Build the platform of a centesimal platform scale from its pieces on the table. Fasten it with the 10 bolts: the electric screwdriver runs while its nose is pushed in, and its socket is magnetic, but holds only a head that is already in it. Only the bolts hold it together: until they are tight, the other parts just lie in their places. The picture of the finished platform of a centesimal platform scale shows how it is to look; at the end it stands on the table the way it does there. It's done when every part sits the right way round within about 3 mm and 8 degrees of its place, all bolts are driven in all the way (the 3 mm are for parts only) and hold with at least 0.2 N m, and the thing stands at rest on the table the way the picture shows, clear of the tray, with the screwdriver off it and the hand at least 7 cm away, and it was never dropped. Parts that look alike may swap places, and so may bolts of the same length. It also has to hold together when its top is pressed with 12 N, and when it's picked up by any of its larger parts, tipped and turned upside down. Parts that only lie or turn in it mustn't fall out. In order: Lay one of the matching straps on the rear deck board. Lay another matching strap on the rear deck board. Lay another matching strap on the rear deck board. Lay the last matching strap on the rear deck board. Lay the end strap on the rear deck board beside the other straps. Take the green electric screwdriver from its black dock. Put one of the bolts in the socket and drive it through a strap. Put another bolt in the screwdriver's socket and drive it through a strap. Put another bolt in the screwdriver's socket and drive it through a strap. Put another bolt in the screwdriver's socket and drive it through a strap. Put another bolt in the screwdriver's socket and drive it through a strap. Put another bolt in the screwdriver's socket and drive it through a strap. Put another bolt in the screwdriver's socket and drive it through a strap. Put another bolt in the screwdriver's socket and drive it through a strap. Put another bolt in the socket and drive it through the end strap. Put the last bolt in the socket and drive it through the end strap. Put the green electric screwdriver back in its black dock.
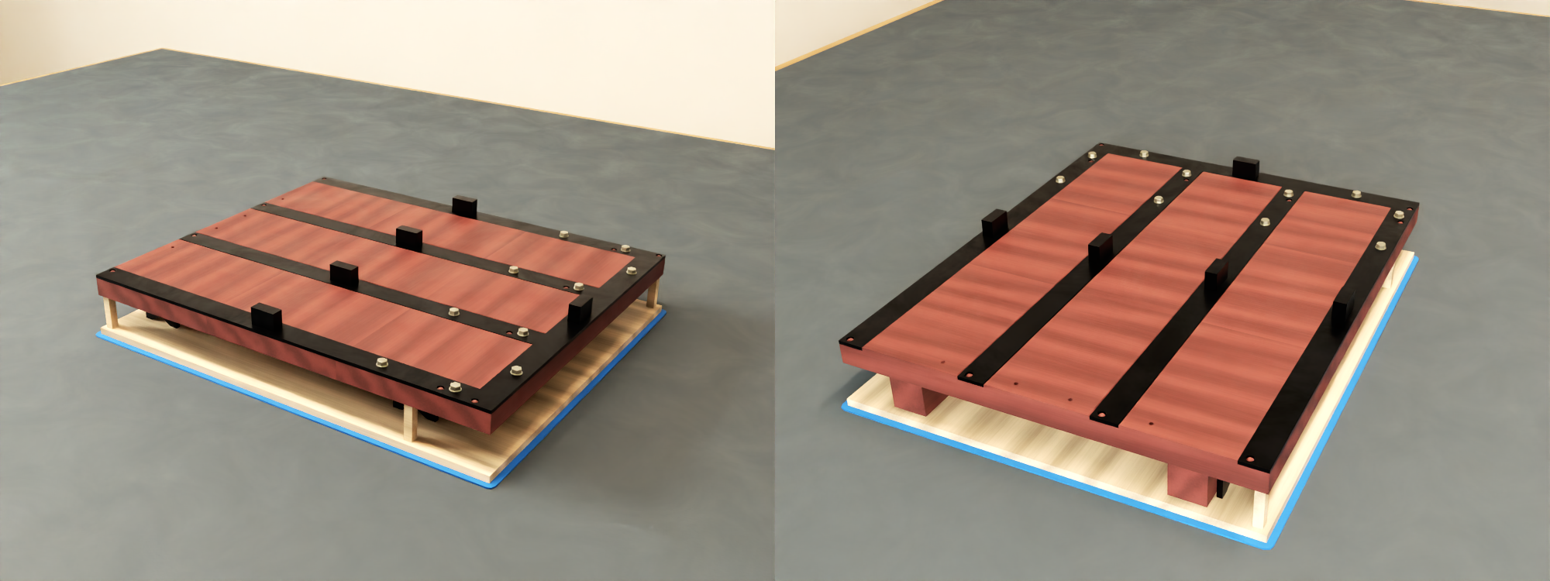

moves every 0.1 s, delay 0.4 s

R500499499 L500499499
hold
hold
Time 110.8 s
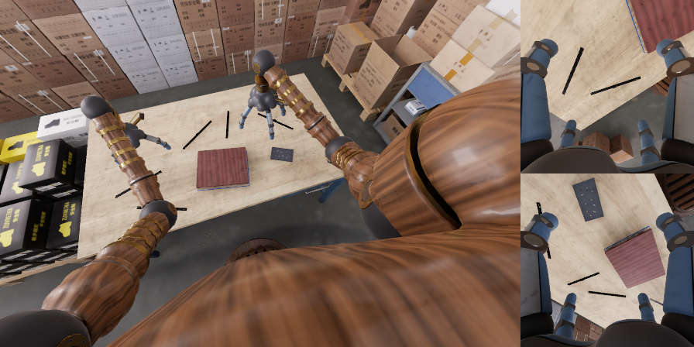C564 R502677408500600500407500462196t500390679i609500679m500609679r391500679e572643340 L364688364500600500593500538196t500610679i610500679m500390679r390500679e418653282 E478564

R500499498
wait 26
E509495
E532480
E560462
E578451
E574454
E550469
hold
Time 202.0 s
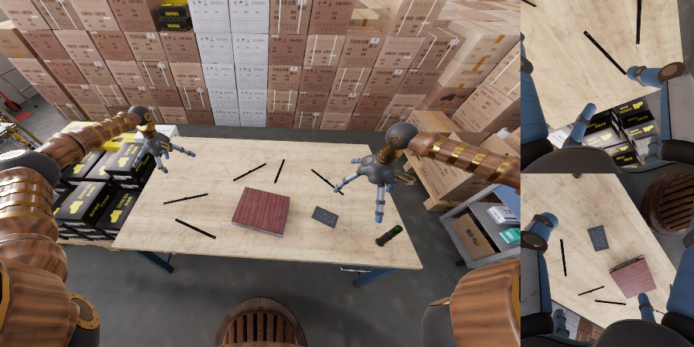C551 R607664363500600500400500500196t500390679i646500658m500609679r354500658e666575278 L375683419501600499526499403078t500555679i646500658m500458679r354500657e362586318 E500550

Lt500489500m500504500
Lt500492500m500501500
Lt500494497i497500502m500512495r503500502
Lt500487492i494500505m500524487r506500505
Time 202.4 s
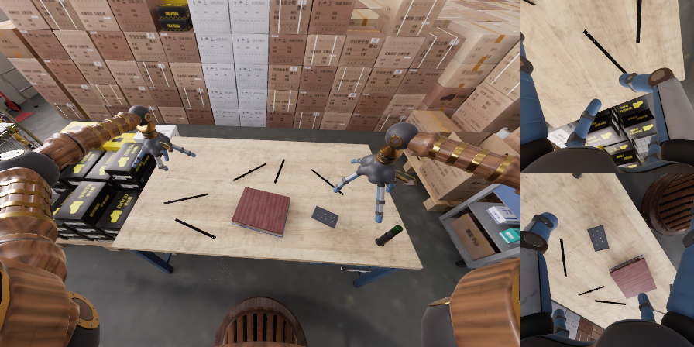C551 R607664363500600500400500500196t500390679i646500658m500609679r354500658e666575278 L375683419500600500526500403045t500536679i646500657m500472679r354500657e362586318 E500550

R500500498 L499500498t500480488i492500506m500533479r508500506
R500503499 L500503498i492500506m500525483r508500506
R500508499 L500508498t500492496i492500506m500510493r508500506
R500513499 L500512499t500496499i492500505m500503499r508500505
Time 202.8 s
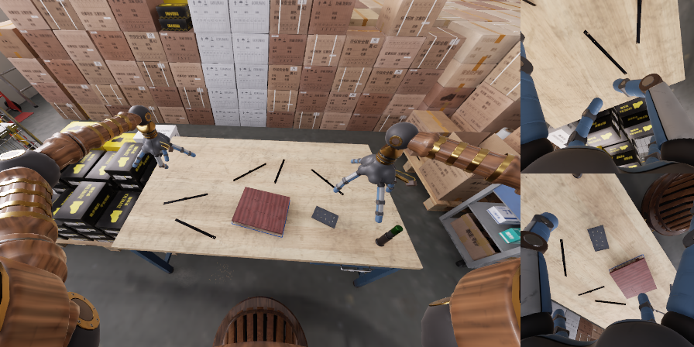C551 R607664363500600500400500500196t500390679i646500658m500609679r354500658e666575278 L375683419500600500526500403031t500526678i645500658m500476678r355500658e362586318 E500550

R500516499e499518504 L500516499t500509507i509500493m500477513r491500493e504518504
R500519499 L500520499e502524504
R500523498e500526504 L500524498t500508505i512500491r488500491e501527504
R500526499e500528504 L500525499e501529504
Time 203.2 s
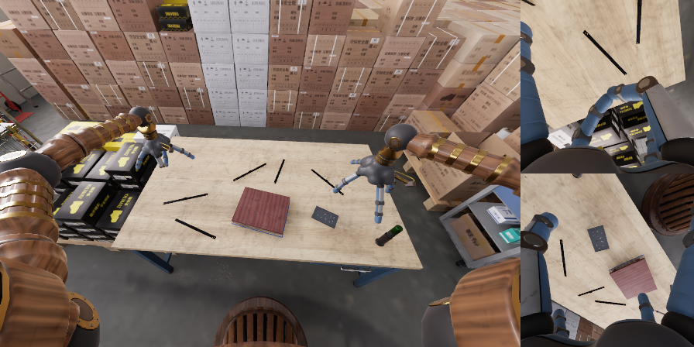C551 R607665363500600500400500500196t500390679i646500658m500609679r354500658e666577278 L375685419500600500526500403000t500513671i636500665m500499666r364500665e362587318 E500550

R499529499e500532504 L500529498e501532504
R499531499e500534504 L500531499e501534505
R500533498e501535505 L500533500e500536505
R500535498e501537505 L500535499t500501501e499539505
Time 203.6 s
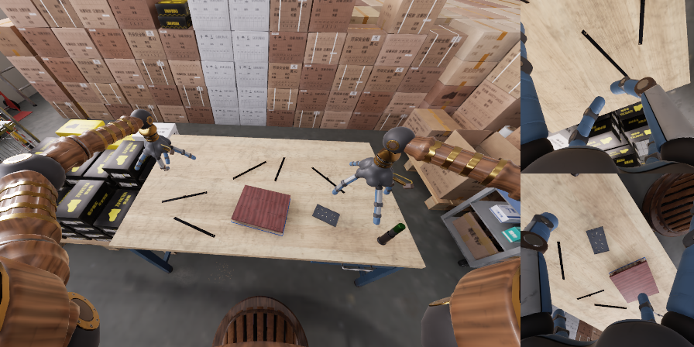C551 R607668363500600500400500500196t500390679i646500658m500609679r354500658e666579278 L375688419500600500526500403023t500521678i644500659m500479678r356500659e362589318 E500550

R500536499e502539505 L500536499e497540505
R500536499e503539506 L500536499e495539506
R500536499e504538506 L500536499e493539507
R499535499e505538506 L500534499e492540507
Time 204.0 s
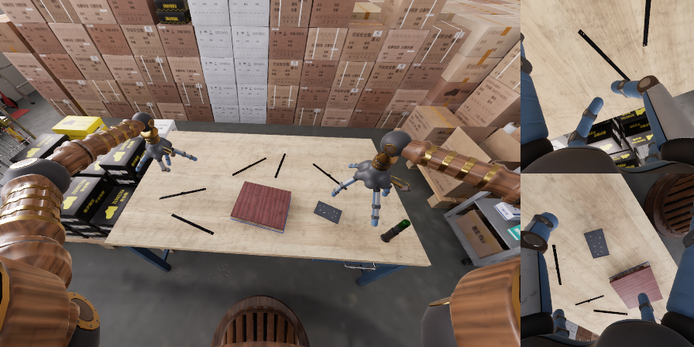C551 R607673363500600499400500500196t500390679i646500658m500609679r354500658e665586278 L375693419500600500526500403027t500523678i646500658m500477678r354500658e364596317 E500550

R500533499e506537507 L501533499e490539508
R500531498e507535507 L500531500e488537509
R500529498e508533508 L500530500e487536509
R500526499e509531508 L500527500e485534509
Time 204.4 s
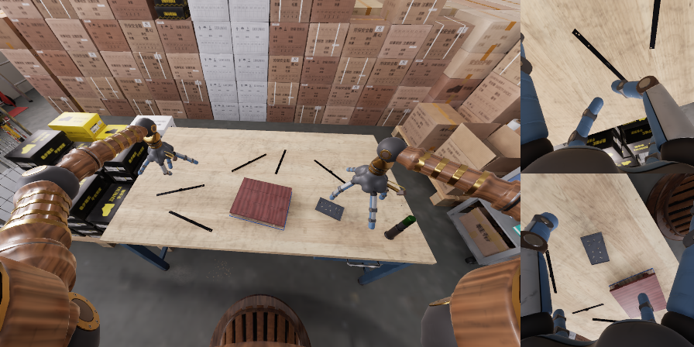C551 R607679363500600499400500499196t500390679i646500658m500609679r354500658e664589277 L374698419500600501526500403028t500523679i646500658m500477678r354500658e365599317 E500550

R500523499e509528509 L500523500e484530509
R499519499e510525509 L500519500e483527510
R499515499e510521509 L500515500e483523510
R500511499e509516509 L500511500e484518510
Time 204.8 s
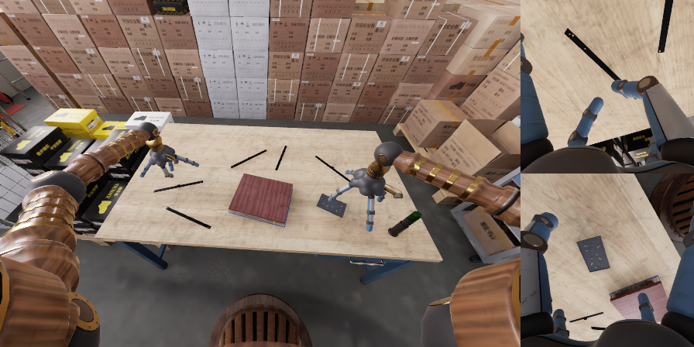C551 R607683363500600499400500500196t500390679i646500658m500609679r354500658e663593277 L375703419500600501526501403028t500523679i646500658m500477678r354500658e367604317 E500550

R500507499e509511508 L500507500e485514510
Re508506508 Le487509509
Re506504507 Le490505509
Re505502506 Le493504508
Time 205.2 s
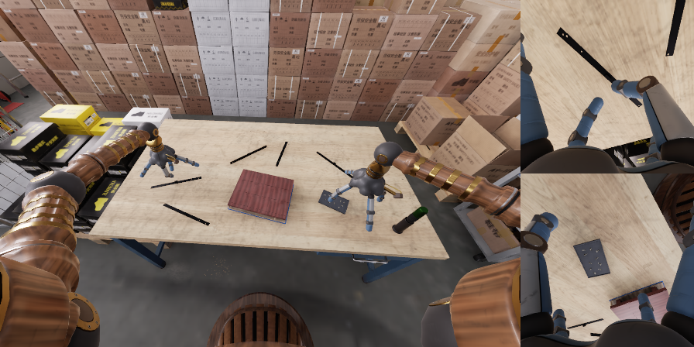C551 R607682363500600500400500500196t500390679i646500658m500609679r354500658e664593277 L375701419500600501526501403028t500523679i646500658m500477678r354500658e366603317 E500550

Le496503507
Re502502505 Le498502506
hold
hold
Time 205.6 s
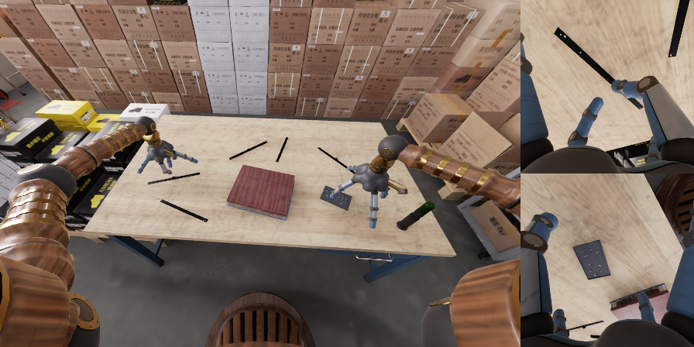C551 R607674363500600500400500500196t500390679i646500658m500609679r354500658e665585278 L375694419500600501526501403028t500523679i646500658m500477678r354500658e364596317 E500550

hold
hold
hold
hold
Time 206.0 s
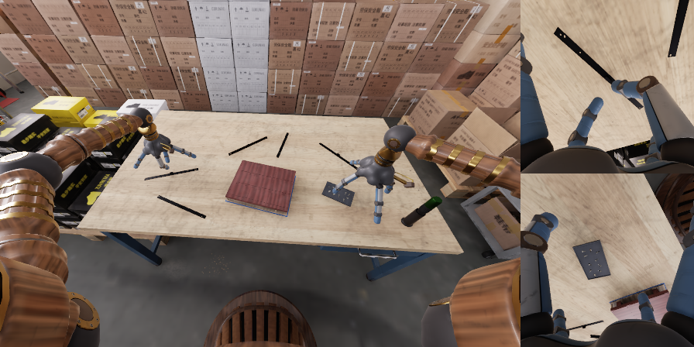C551 R607666363500600500400500500196t500390679i646500658m500609679r354500658e666577278 L375685419500600500526500403028t500523679i646500658m500477678r354500658e362587318 E500550

hold
hold
hold
hold
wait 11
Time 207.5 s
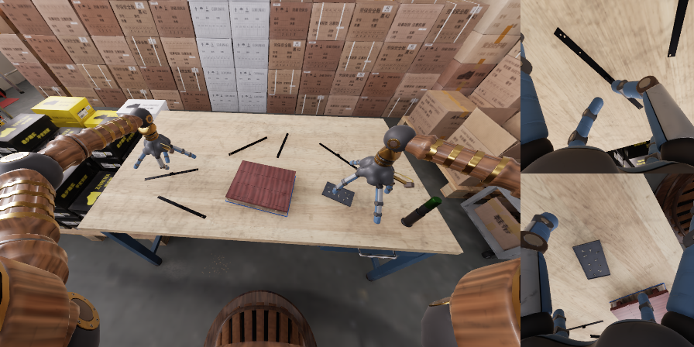C551 R607666363500600500400500500196t500390679i646500658m500609679r354500658e666577278 L375686419500600500526500403028t500523679i646500658m500477678r354500657e362588318 E500550

L499505499
L499513499
L499521500
L499527500
L499527500
L499524499
R500499498 L499518499e511509506
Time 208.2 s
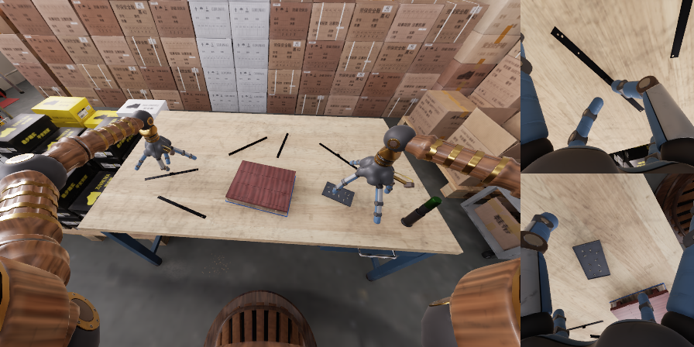C551 R607666363500600500400500500196t500390679i646500658m500609679r354500658e666577279 L374691419500600499526499403028t500523679i646500658m500477678r354500657e364591319 E500550

L499513499
L499506499
hold
Lt500501500
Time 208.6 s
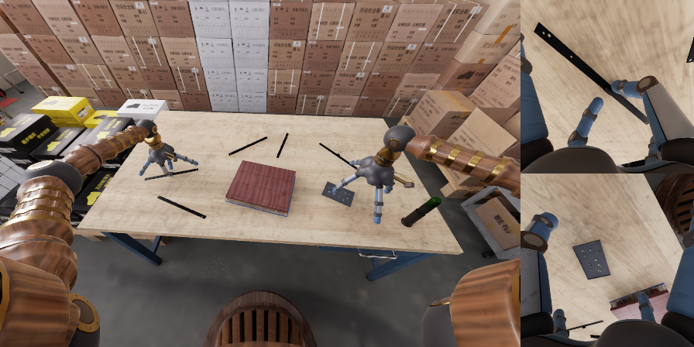C551 R607666363500600500400500500196t500390679i646500658m500609679r354500658e666577278 L374702419500600499526499403028t500523679i646500658m500477678r354500658e367597320 E500550

Lt500499500
Lt500496500m500504500
hold
Lt500495500m500505500
Lt500494500m500505500
Lt500495500m500505500
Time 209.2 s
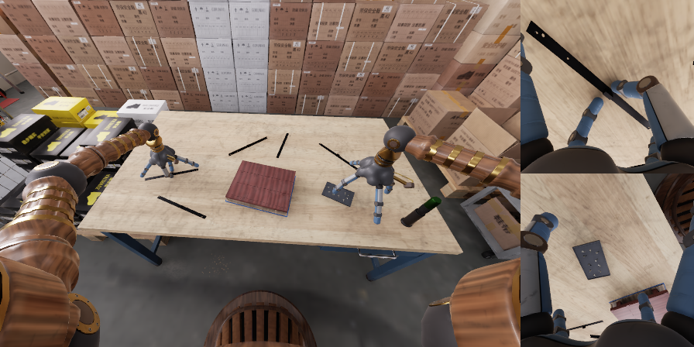C551 R607667363500600500400500500196t500390679i646500658m500609679r354500658e666578279 L374704420500600500526500403027t500523679i646500658m500477678r354500657e368598321 E500550

Lt500493499m500505500
Lt500492499m500505500
Lt500493499m500505500
Lt500494499m500505500
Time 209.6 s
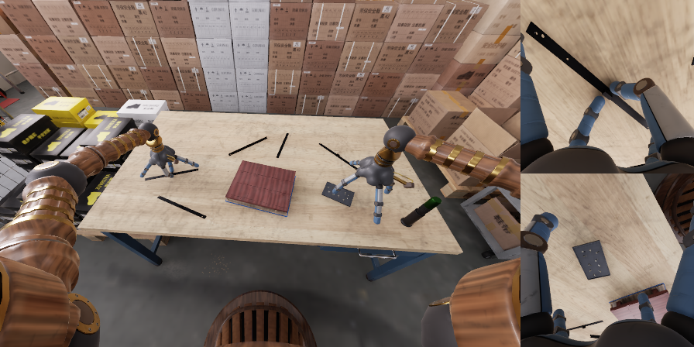C551 R607667363500600500400500500196t500390679i646500658m500609679r354500658e665578279 L374704419500600499526499403018t500519680i646500658m500482679r354500657e368598321 E500550

Lt500493499m500506500
Lt500495497i499500501m500505497r501500501
Lt500492494i495500504m500510493r505500504
Lt500488492i493500506m500515490r507500506
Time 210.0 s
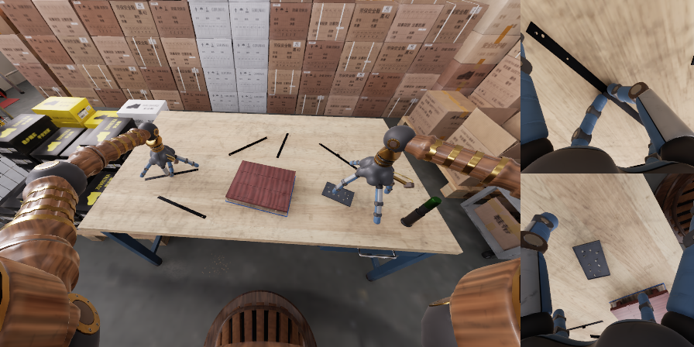C551 R607667363500600500400500500196t500390679i646500658m500609679r354500658e665578279 L374704419500600499526499403006t500513680i646500658m500487679r354500657e368598321 E500550

Li492500506r508500506
L500501500i492500506r508500506
Li492500506r508500506
Li492500505r508500505
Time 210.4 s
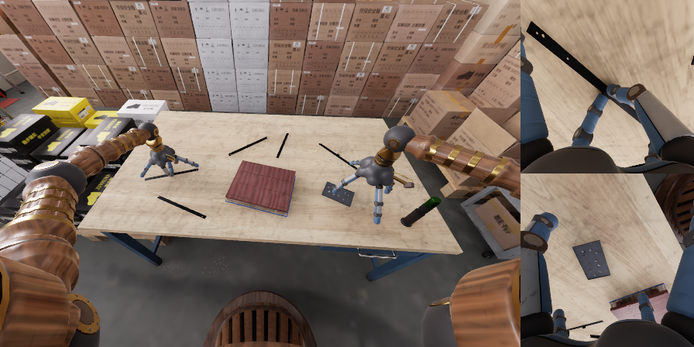C551 R607667363500600500400500500196t500390679i646500658m500609679r354500658e665578279 L373704419500600499526499403004t500512680i645500659m500489679r355500659e368598321 E500550

Li492500505r508500505
L500494500i492500505r508500505
L500482500t500489494i492500505r508500505
L506473497500504500500i491500505r509500505
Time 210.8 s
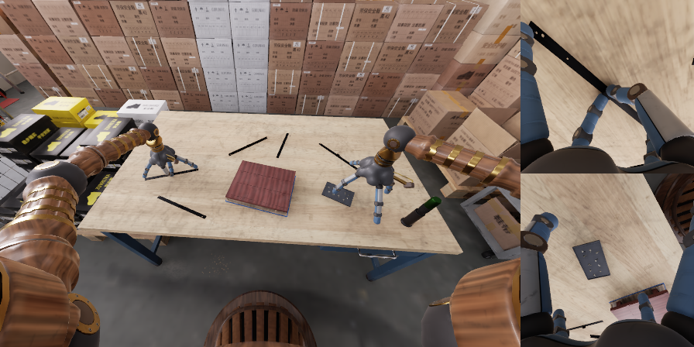C551 R607666363500600500400500500196t500390679i646500658m500609679r354500658e666577279 L374704420500600499526499403003t500511679i635500666m500489679r365500666e369598321 E500550

L516471494500512499500i492500504r508500504
L524479492500519499500r506500503e495487500
L529489491500524500500i496500502r504500502
L534496490500526500500r503500501
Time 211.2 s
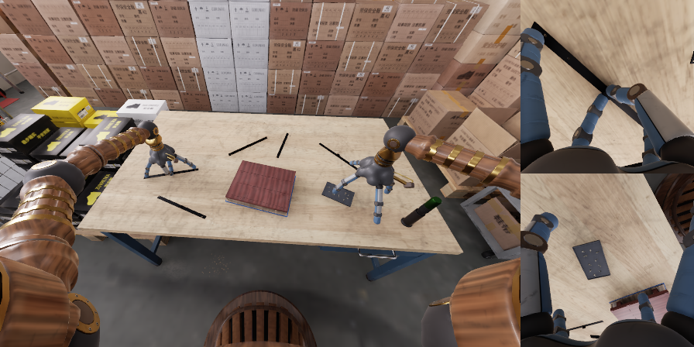C551 R607667363500600500400500500196t500390679i646500658m500609679r354500658e666577278 L374701419500600499526499403003t500511679i625500672m500489679r375500672e367597320 E500550

L534497489499527500500
L534497489499527499500m500515491e504497505
L535497489500527499500
L535496490500527500500
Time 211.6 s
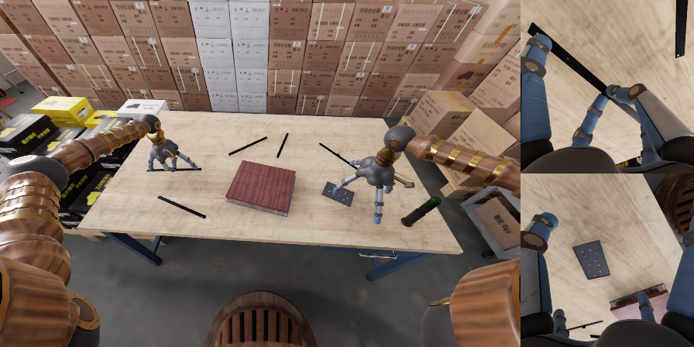C551 R607666363500600500400500500196t500390679i646500658m500609679r354500658e666577278 L384692417500600500499500400003t500511679i617500676m500489679r383500676e363591318 E500550

L534494491499526500500
L534495491499526499500e510496509
L533496490500527499500
L533497490500527500500
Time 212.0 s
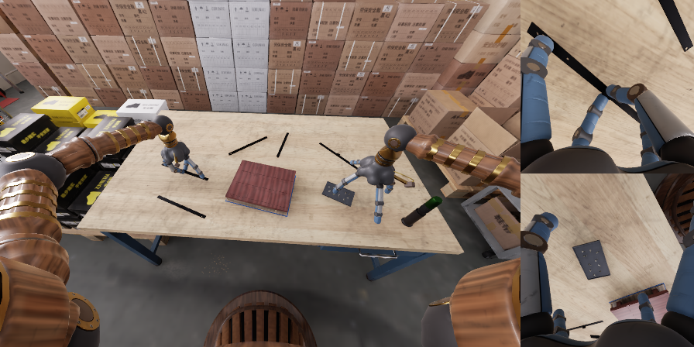C551 R607666363500600500400500500196t500390679i646500658m500609679r354500658e666577278 L399691412500600500458500409003t500511679i616500677m500489679r385500677e363589319 E500550

L533497490500526500500
L533496491500526499500e512497511
L532496491499526499500
L533496491499526500500
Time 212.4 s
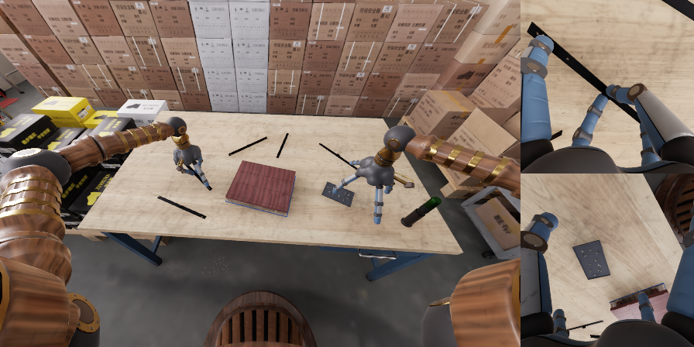C551 R607667363500600500400500500196t500390679i646500658m500609679r354500658e666577278 L414690409500600500425499434003t500511679i616500677m500489679r385500677e365588321 E500550

L534497490500526500500
L534497490500526499500e514497512
L534497488500527499500
L534496488500527500500
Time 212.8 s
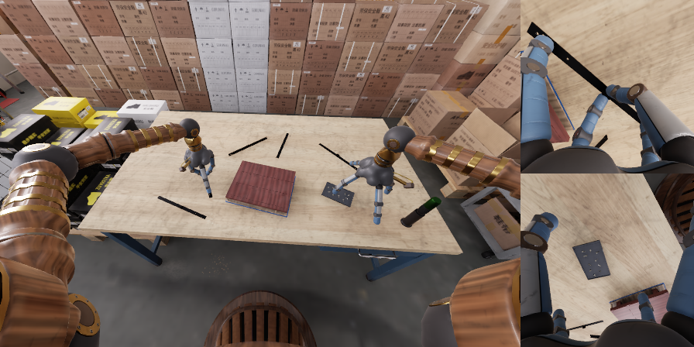C551 R607667363500600500400500500196t500390679i646500658m500609679r354500658e666578278 L431689404499600499403499474003t500511679i616500677m500489679r385500677e371587326 E500550

L533496489500526500500
L534497490500526499500e520497513
L534497490500526499500
L534496490500527500500
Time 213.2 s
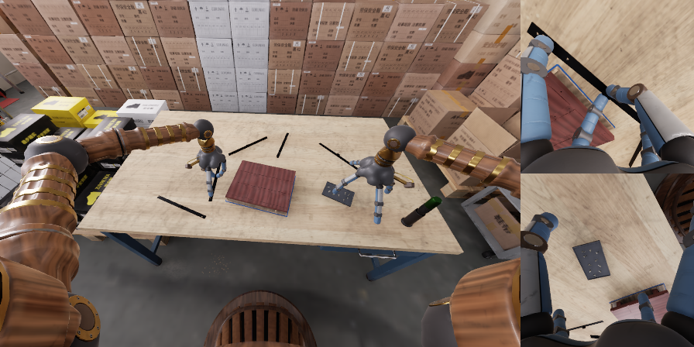C551 R607666363500600500400500500196t500390679i646500658m500609679r354500658e666577278 L445687400499600499401499511003t500511679i616500677m500489679r385500677e375584330 E500550

L534498488500527500500
L533497489500526500500e522498513
L532497490500526499500
L533496490500526499500t500490494
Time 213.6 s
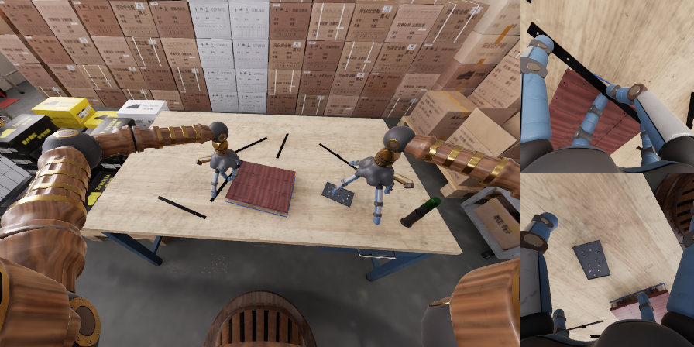C551 R607667363500600500400500500196t500390679i646500658m500609679r354500658e665578278 L462687396499600500416500554003t500511679i616500677m500489679r385500677e384584336 E500550

L533496491500526500500e526498512
L533496491500527500500
L533495490500527500500
L532496489500526500500e526499509
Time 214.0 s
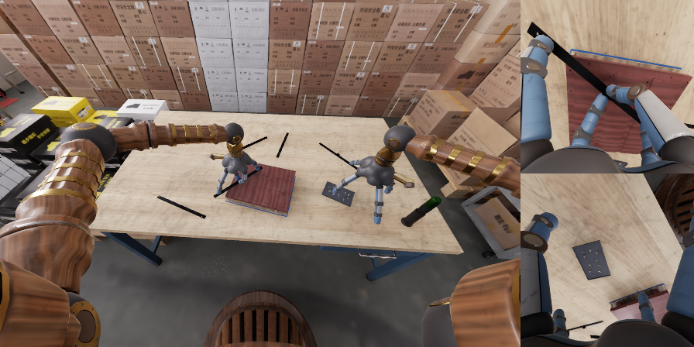C551 R607666363500600500400500500196t500390679i646500658m500609679r354500658e665577278 L475685392499600500441500581003t500511679i616500677m500489679r385500677e390582340 E500550

L531498490500526499500
L524503492500524499500
L514510495500520500500e516505504
L506512498501515500500
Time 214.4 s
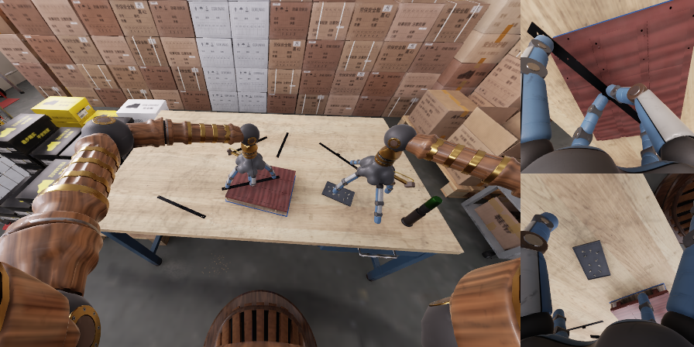C551 R607666363500600500400500500196t500390679i646500658m500609679r354500658e665577278 L490684388499600500479500598003t500511679i616500677m500489679r385500677e401581344 E500550

L502510498501511499500
L499506498500507499500
L498502499
hold
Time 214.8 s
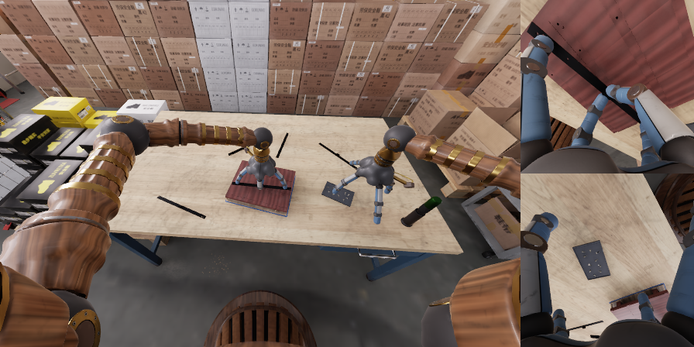C551 R607666363500600500400500500196t500390679i646500658m500609679r354500658e665577279 L500686385499600500516500599003t500511679i616500677m500489679r385500677e410582347 E500550

hold
hold
hold
hold
